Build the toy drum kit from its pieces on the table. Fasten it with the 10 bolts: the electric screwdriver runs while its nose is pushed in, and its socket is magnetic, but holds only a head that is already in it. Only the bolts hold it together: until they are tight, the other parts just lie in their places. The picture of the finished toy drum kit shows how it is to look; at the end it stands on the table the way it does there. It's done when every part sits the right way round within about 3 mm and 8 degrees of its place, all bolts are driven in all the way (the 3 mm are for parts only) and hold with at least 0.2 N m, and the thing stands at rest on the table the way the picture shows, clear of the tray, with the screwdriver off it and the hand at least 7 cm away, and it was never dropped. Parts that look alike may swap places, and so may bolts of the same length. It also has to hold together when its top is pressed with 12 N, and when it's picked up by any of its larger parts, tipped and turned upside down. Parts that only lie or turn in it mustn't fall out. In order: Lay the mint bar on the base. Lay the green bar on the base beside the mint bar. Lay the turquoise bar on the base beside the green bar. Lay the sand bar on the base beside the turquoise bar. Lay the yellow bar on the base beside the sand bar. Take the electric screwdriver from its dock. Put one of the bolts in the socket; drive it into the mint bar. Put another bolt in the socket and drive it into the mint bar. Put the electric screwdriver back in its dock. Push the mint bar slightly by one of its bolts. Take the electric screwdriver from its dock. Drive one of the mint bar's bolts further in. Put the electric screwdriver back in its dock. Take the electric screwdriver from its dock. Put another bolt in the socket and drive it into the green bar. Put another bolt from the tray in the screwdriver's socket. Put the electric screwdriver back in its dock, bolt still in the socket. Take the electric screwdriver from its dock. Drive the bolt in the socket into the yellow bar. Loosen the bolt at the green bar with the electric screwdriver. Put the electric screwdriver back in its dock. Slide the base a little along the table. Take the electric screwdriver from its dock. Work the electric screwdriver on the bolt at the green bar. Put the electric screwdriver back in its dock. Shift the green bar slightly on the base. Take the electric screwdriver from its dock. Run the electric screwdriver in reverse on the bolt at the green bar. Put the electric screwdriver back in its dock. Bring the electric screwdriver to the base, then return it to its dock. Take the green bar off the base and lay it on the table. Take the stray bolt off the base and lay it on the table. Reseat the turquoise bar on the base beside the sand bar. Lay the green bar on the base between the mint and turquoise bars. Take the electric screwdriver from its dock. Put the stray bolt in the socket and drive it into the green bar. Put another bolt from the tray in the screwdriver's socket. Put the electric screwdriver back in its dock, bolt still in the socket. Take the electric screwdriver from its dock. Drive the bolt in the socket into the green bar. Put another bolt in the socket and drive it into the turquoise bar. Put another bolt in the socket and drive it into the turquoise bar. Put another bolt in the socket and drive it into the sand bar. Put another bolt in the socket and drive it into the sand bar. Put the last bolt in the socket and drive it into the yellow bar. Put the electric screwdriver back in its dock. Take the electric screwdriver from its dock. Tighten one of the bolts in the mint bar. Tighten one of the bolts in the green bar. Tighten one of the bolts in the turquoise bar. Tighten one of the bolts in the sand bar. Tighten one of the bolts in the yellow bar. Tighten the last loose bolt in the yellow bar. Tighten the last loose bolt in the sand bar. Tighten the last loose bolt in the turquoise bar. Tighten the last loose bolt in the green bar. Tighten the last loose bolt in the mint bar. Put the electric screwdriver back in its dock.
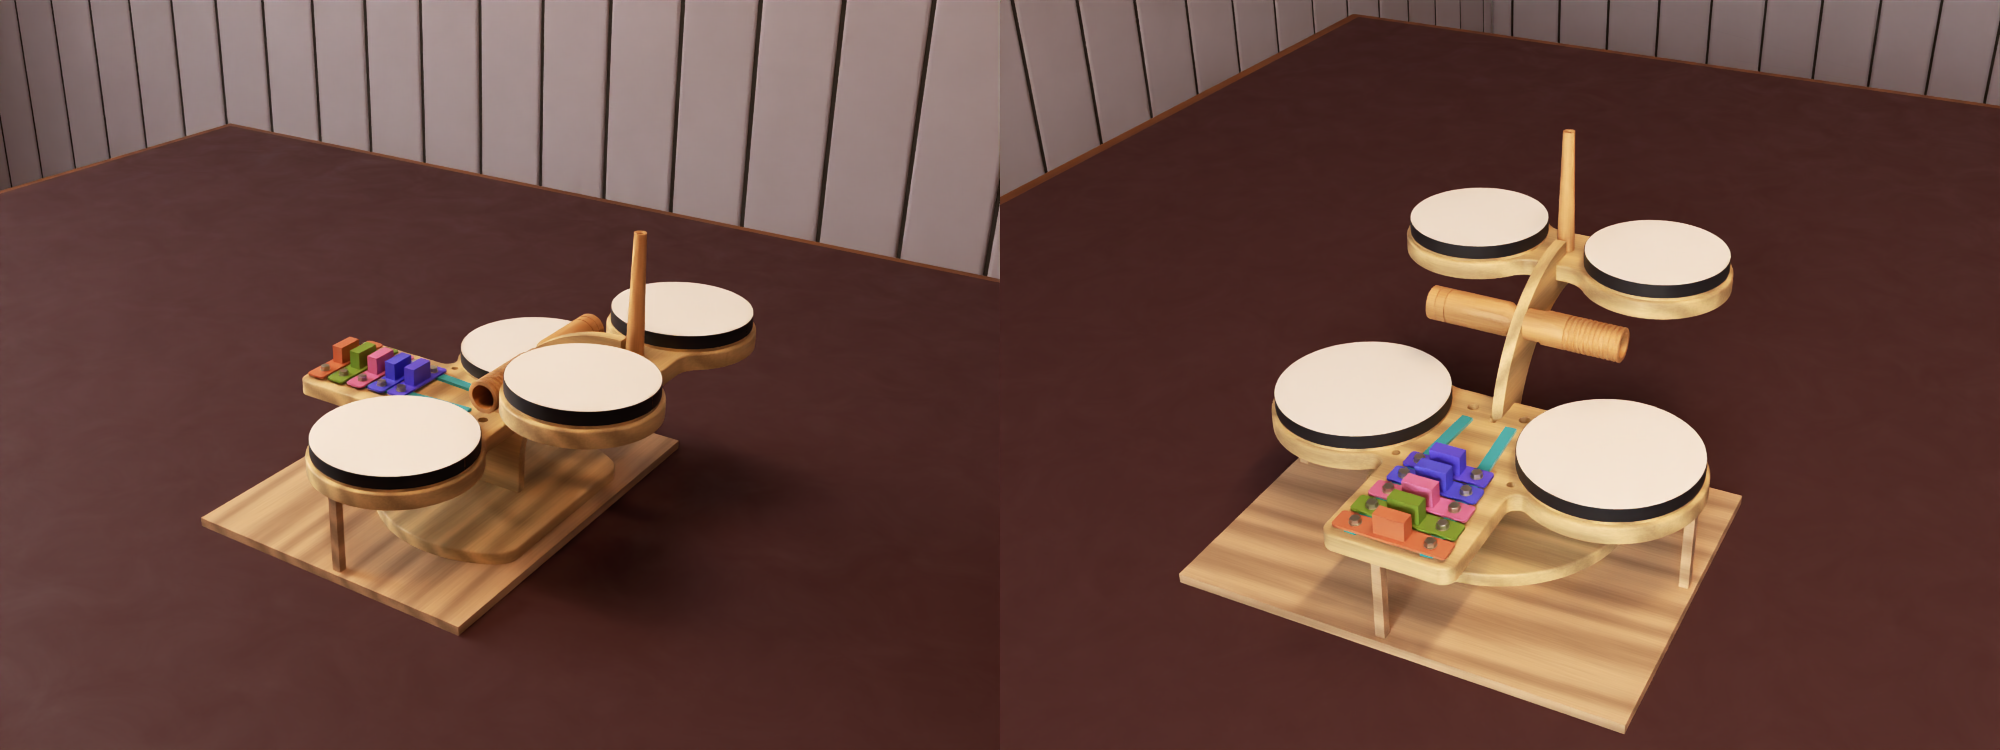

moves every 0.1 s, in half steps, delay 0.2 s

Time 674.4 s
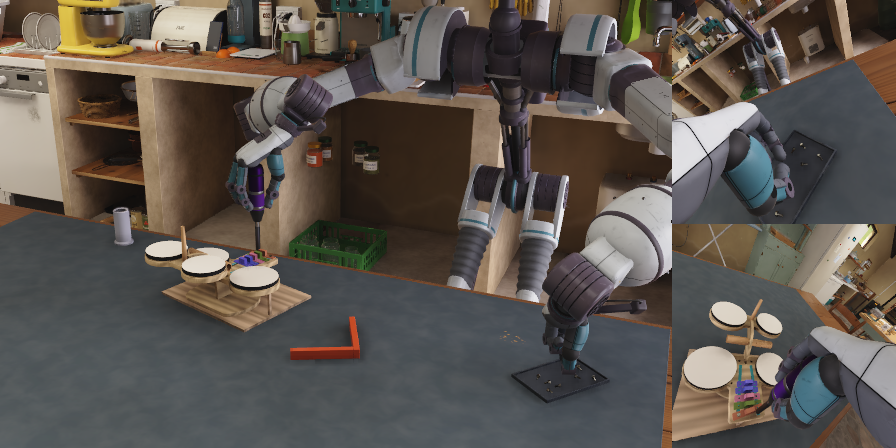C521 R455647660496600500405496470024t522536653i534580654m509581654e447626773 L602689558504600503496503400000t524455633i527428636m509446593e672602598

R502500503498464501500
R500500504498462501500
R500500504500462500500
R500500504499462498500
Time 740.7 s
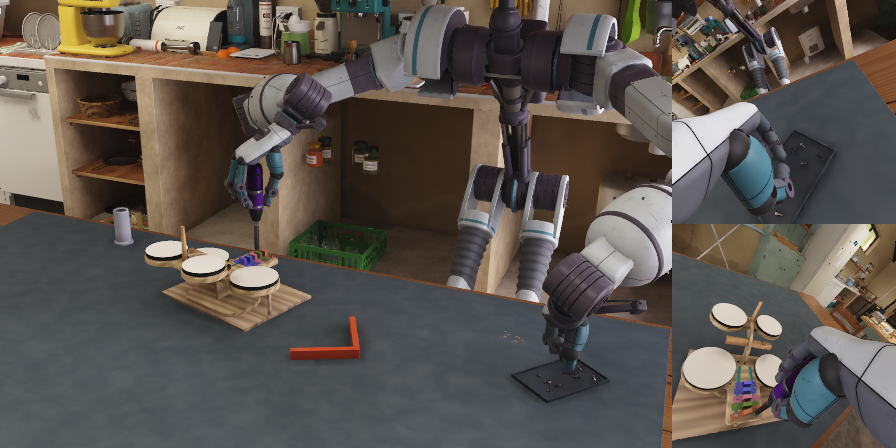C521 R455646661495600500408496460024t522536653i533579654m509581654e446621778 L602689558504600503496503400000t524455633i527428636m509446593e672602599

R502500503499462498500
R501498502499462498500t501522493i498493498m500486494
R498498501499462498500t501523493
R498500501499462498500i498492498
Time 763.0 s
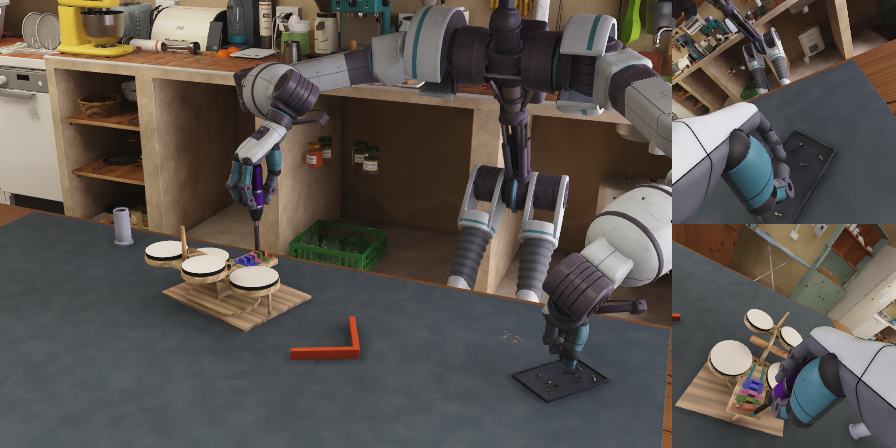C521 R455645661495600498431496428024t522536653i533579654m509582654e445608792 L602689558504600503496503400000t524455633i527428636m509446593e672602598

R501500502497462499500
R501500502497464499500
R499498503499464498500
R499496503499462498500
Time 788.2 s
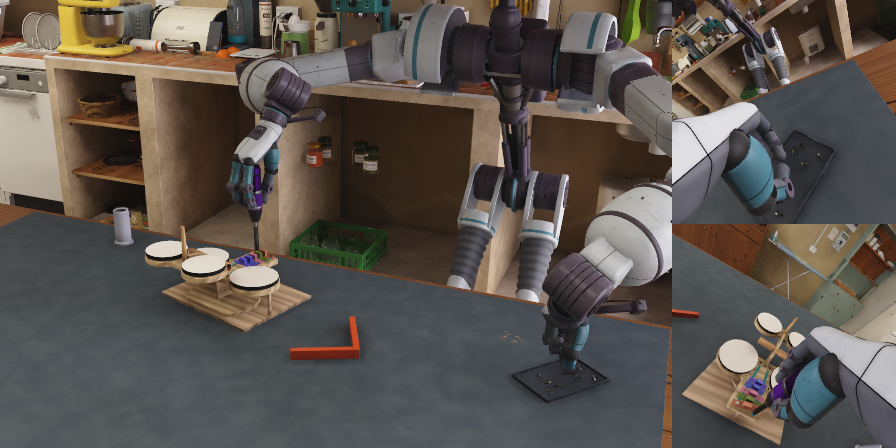C521 R454645662496600499439497421024t521536653i533579654m509582655e445603796 L602689558504600503496503400000t524455633i527428636m509446593e671601599

R501498502499462498500
R499498503499462498500
R499500503499462498500
R497500502499464498500t502520494
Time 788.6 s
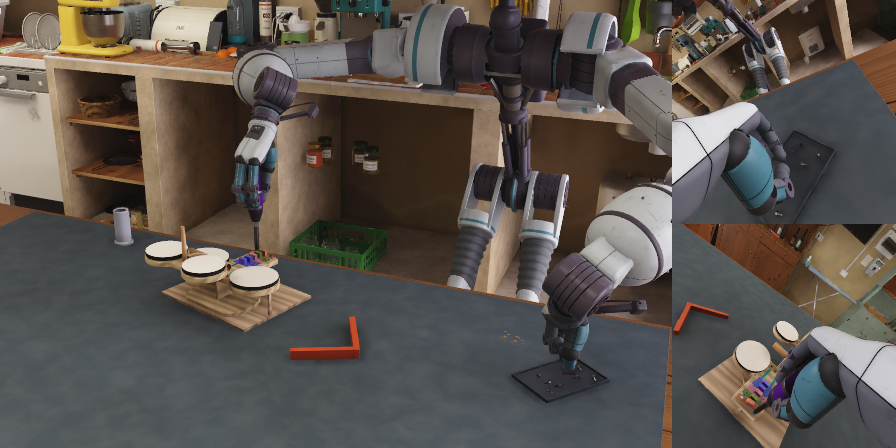C521 R455645662497600498463497407024t521536653i533579654m509582654e445594801 L602689558504600503496503400000t524455633i527428636m509446593e671601599

R498500501499464498500
R497500499499462498500
R498500501499462498500
R498500501499464498500
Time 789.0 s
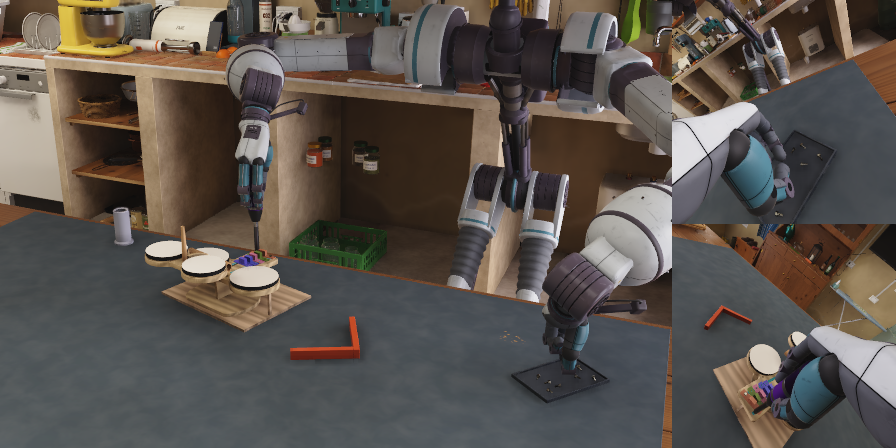C521 R455645662498600496489496401024t522536653i533579654m509581654e446589804 L602689558504600503496503400000t524455633i527428636m509446593e671601599

R500500500500464500500
R500500500500462500500
R498500501502462499500
R498500501502464499500
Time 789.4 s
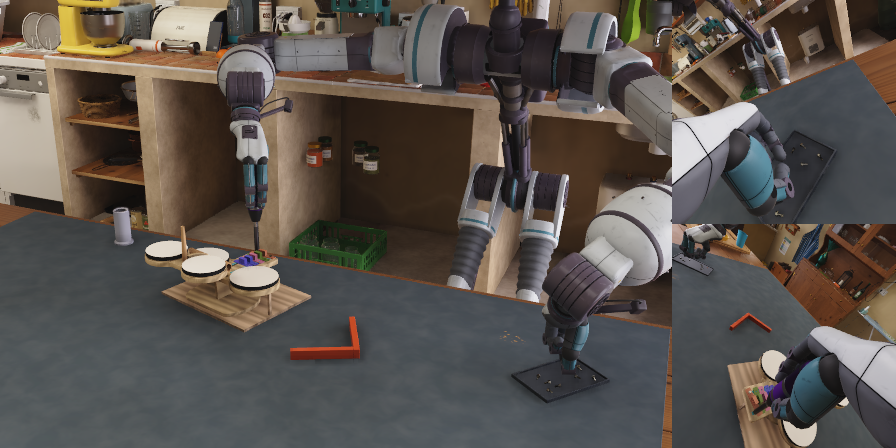C521 R454645662499600496516496401024t522536653i533579654m509581654e446591803 L602689558504600503496503400000t524455633i527428636m509446593e671601599

R498500501502464499500t501520494
R498500501502464499500
R500500500502462499500
R500500500500462500500
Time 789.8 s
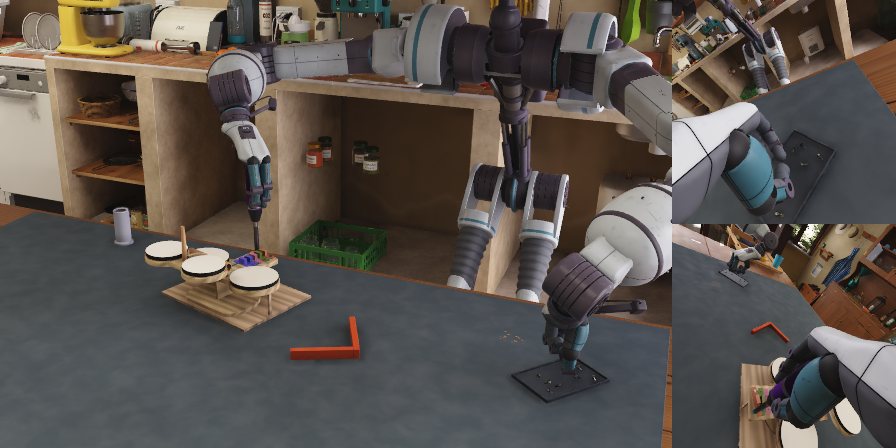C521 R454645662500600496544496410024t522536653i533579654m509581654e445598799 L602689558504600503496503400000t524455633i527428636m509446593e671601599

R498500501500464500500
R497500499502464499500
R499500498502464499500
R499500498503464501500m499488495
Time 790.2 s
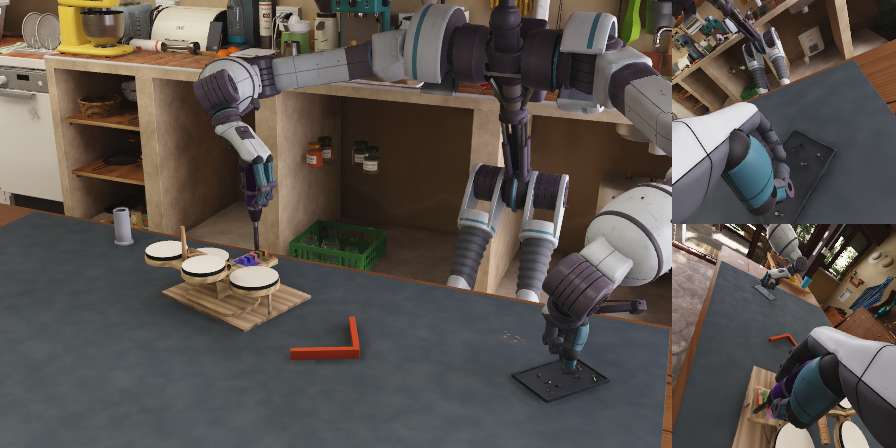C521 R454645662502600495564495423024t522536653i533579654m509581654e445607792 L602688558504600503496503400000t524455633i527428636m509446593e671601599

R500502500503472501500
R500500500503486501500
hold
R498500501500500500500m500487495
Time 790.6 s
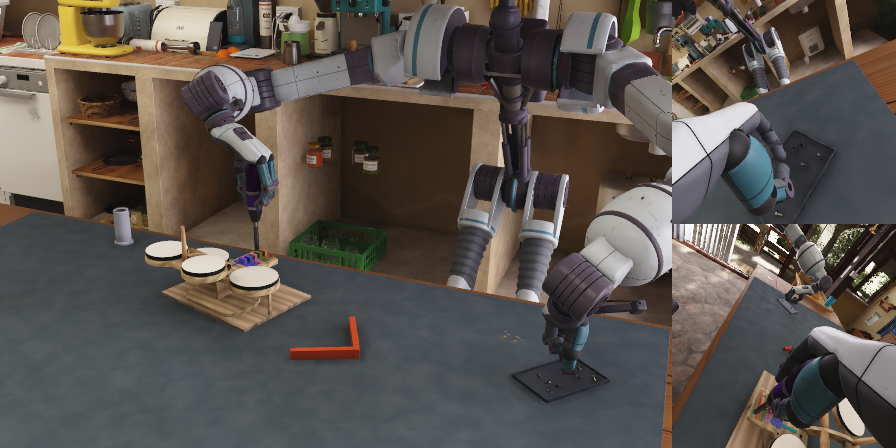C521 R454645662502600496578496437024t522536653i533579654m508581654e445613785 L602689558504600503496503400000t524455633i527428636m509446593e671601599

Rt500521494
R500500500
hold
Re519584474
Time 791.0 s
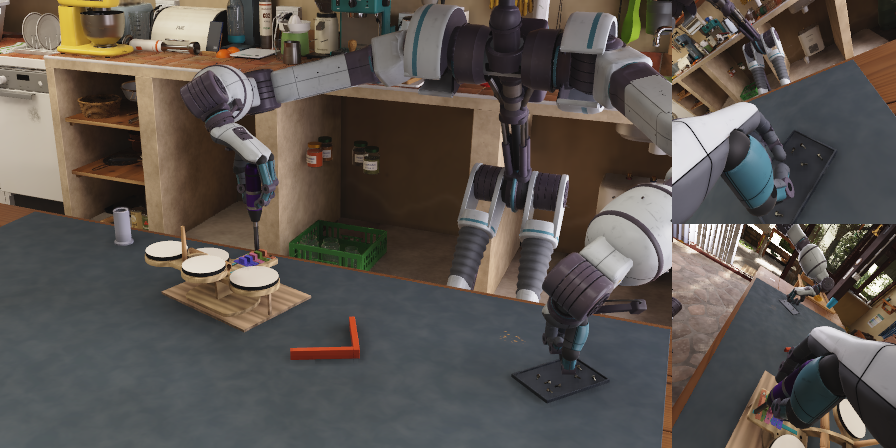C521 R454645662503600496578496438024t522536653i533579654m509581654e445613785 L602689558504600503496503400000t524455633i527428636m509446593e671601599

hold
Rm500488495
Rt501520494
hold
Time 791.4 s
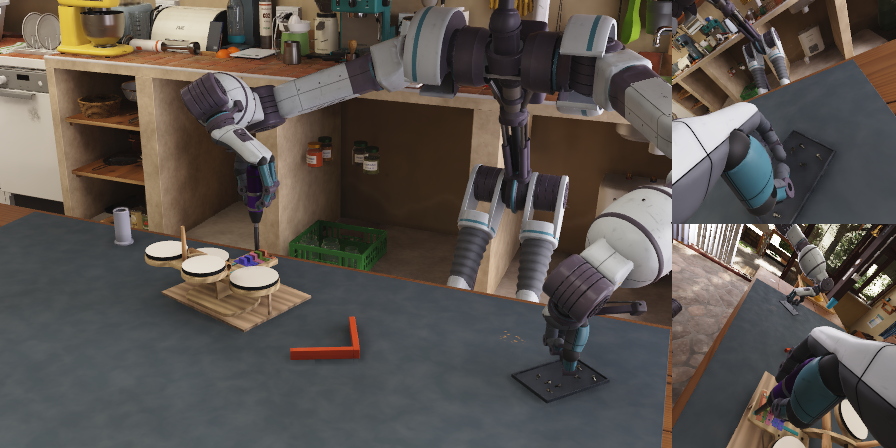C521 R454645662502600496578496437024t521535653i533579654m509581654e447623782 L602688558504600502496503400000t524455633i527428636m509446593e672602598

hold
hold
hold
hold
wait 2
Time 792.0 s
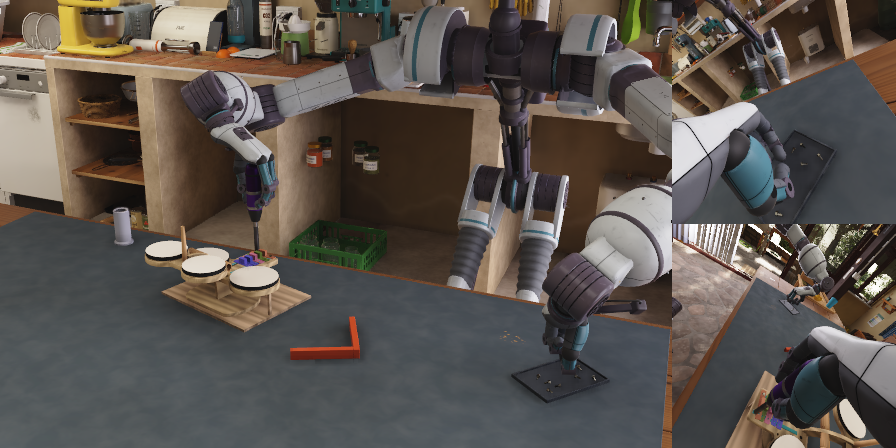C521 R454645662502600496578496437024t521535653i533579654m509581654e447623782 L602689558504600503496503400000t524455633i527428636m509446593e672602598

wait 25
Rt502520494
hold
hold
Rt501521494
hold
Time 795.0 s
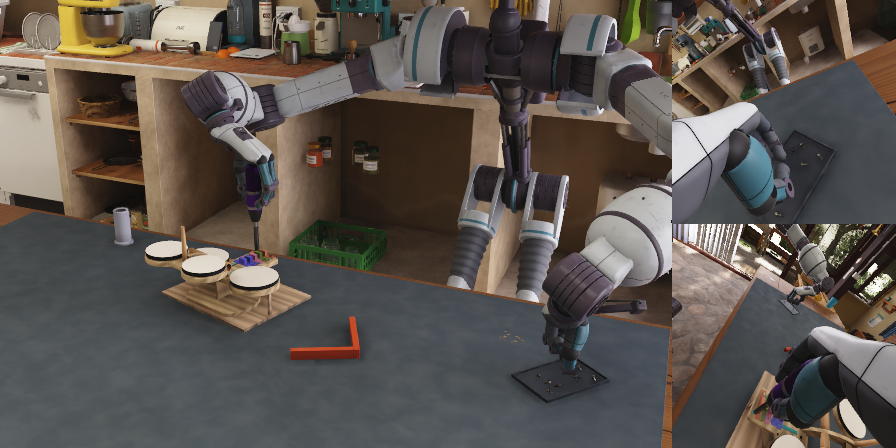C521 R454645662502600496578496437024t522535653i533579654m509581654e447623782 L602689558504600503496503400000t524455633i527428636m509446593e672602598

hold
R500500500500502500500
R500500500500504500500
R500498500500508500500
R500496500500510500500
R503492501500508500500
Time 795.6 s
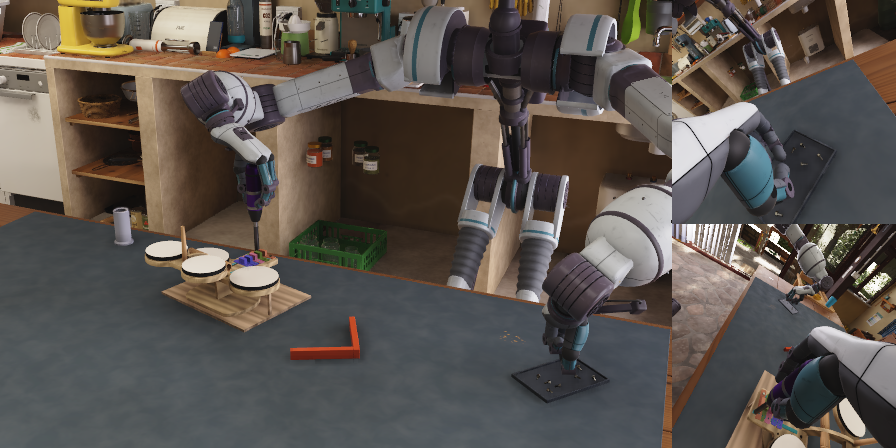C521 R454645662502600496576496435024t522535653i533579654m509581654e447623783 L602689558504600503496503400000t524455633i527428636m509446593e672602598

R503488501500510500500
R504480500498522501500
R504476500499536503500
R504476500499548503500
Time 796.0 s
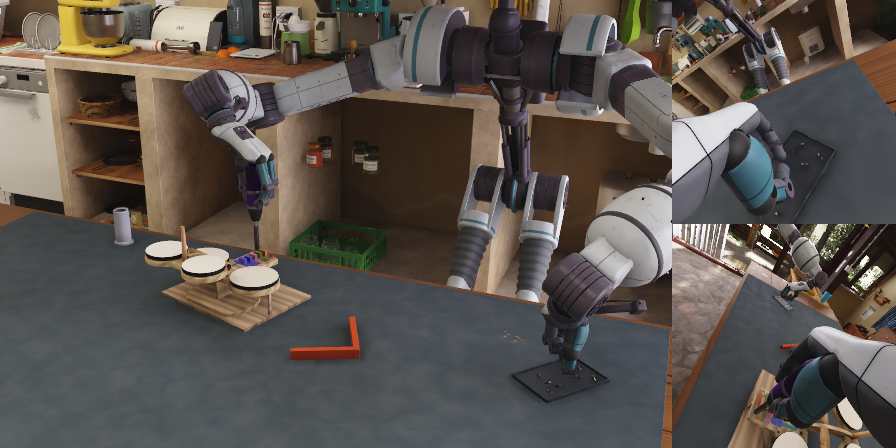C521 R454644662502600497571496430024t522535653i533579654m509581654e447621786 L602689558504600503496503400000t524455633i527428636m509446593e672602598

R504478500501556502500t500520494
R504484500500562500500
R504488500498564501500
R503492498498564501500
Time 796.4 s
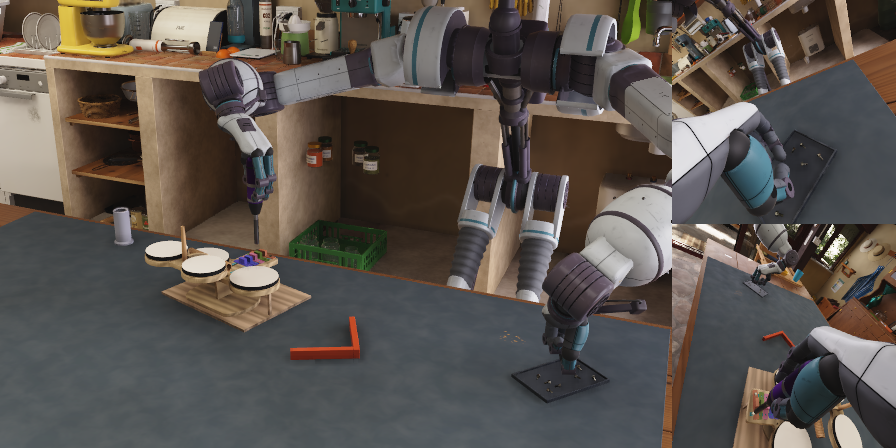C521 R455640662499600498542498409024t522535653i533579654m509581654e447611796 L602689558504600503496503400000t524455633i527428636m509446593e672602598

R501494497498564501500
R501498497498566501500
R502498499498566501500
R502498499498566501500
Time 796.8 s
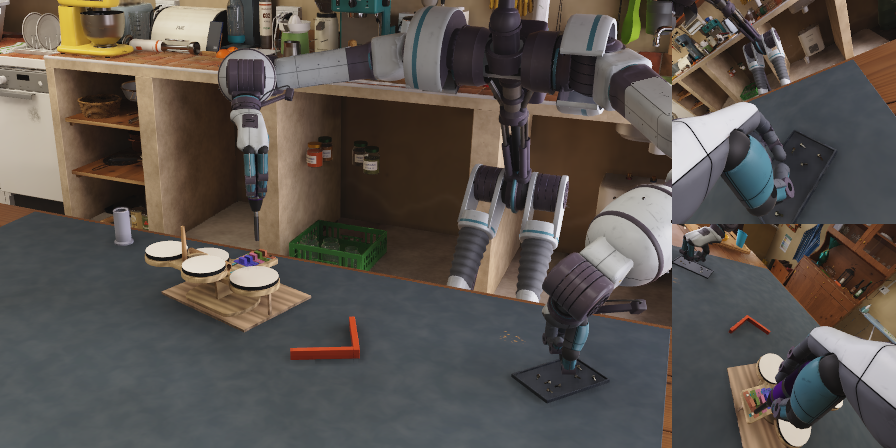C521 R455639662498600498490498400024t522535653i533579654m509581654e447603801 L602689558504600503496503400000t524455633i527428636m509446593e672602598

R502496499498564501500
R502498499499564503500
R499498498499566503500
R501498497501566502500i500493498
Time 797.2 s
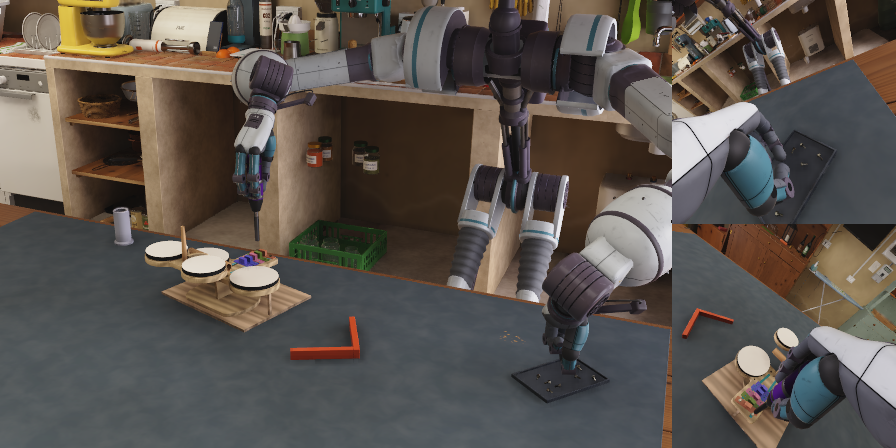C521 R455639662498600498452497412024t522535653i533579654m509581654e447611795 L602689558504600503496503400000t524455633i527428636m509446593e672602598

R501498497501564502500
R502498496503562501500
R502498496504560502500i499494498e498526417
R501498497504546502500e489490441
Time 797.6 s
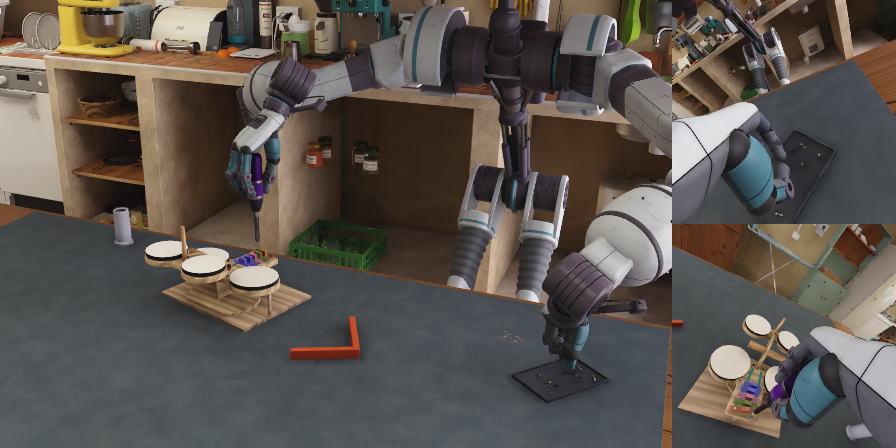C521 R455639661497600499418497444024t522535653i534579654m509581654e448625780 L602689558504600503496503400000t524455633i527428636m509446593e672602598

R499496498502530503500e488476465
hold
Rt501521494
hold
